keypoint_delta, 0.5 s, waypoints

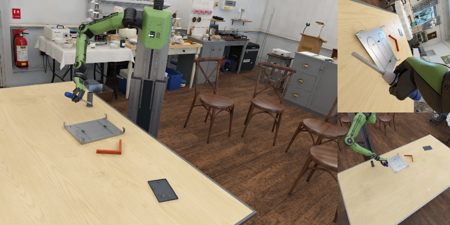R -483 772 1749, -38 85 -36, 67 -2 -74, 6, tips 14 37 122, 24 58 124, 5 57 124, -10 43 56. Base. Camera 1657, 6 40 91, 99 -15 0

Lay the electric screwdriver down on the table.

R463508500520519548501519550t500522491i498489496m500493497r500499500 B500500500
